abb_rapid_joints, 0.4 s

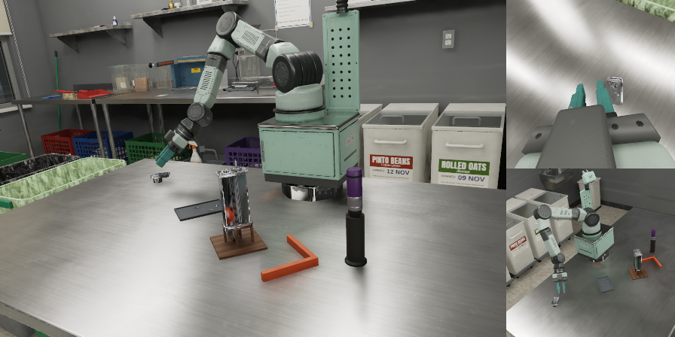R joints 119 62 35 120 -21 -26 -43, 114 -538 94, 49 -54 -68, -71 -70 5, 24. Camera 1164 505 480, -81 -50 -29, -50 86 -9
MoveAbsJ [119.0,62.1,35.0,120.3,-21.3,-25.5,-42.9], vmax, fine, tool0;
g_MoveTo 23.5;

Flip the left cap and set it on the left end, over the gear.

MoveAbsJ [124.2,63.5,33.8,121.5,-20.5,-32.4,-37.9], vmax, fine, tool0;
